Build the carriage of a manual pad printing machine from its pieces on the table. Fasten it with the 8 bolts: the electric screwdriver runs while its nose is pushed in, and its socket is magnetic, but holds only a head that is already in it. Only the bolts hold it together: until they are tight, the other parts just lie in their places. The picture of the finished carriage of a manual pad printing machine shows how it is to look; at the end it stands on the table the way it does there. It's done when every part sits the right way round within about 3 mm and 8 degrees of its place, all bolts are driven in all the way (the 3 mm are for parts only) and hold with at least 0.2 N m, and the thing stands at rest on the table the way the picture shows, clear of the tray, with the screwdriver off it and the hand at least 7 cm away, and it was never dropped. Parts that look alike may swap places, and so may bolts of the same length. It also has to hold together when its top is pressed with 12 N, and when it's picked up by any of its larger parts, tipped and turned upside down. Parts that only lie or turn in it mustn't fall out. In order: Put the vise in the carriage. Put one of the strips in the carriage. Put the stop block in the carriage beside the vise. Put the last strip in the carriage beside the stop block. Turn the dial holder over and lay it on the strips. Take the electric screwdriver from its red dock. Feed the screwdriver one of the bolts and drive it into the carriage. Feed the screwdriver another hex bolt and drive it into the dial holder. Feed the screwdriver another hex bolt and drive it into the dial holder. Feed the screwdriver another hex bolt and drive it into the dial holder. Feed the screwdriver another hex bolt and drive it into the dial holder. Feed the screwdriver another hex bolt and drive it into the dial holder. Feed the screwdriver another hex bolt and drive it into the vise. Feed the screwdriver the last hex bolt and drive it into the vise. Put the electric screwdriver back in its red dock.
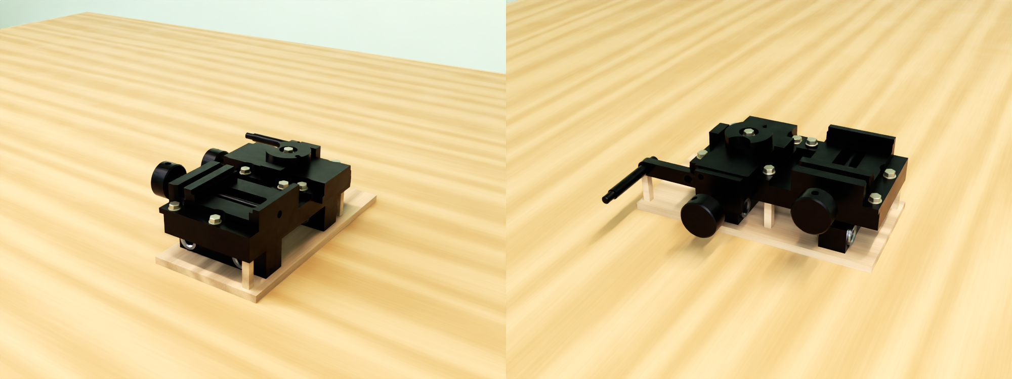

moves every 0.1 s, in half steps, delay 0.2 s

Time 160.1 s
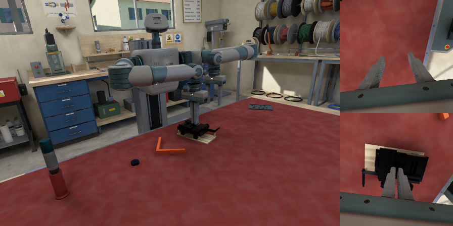C520 R525605486500600500425500566007e446532454 L560597538501600500425501566062e626526590

R500500500
R498502501
R499506503
R497508503
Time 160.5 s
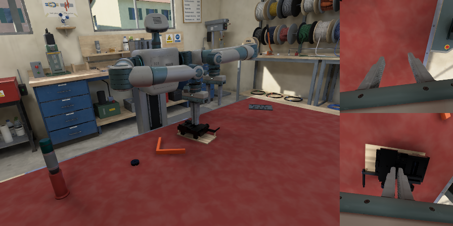C520 R525605486500600500425500566007e446533454 L560597538501600500425501566062e626526590

R497508503
R494506502
R494504500
R495502498
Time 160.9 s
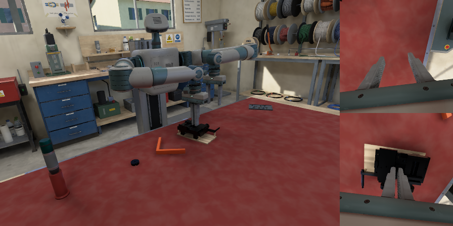C520 R525607486500600500425500566007e446534454 L560597538501600500425501566062e626526590

R497502497
R501502496
R504502499
R507504502
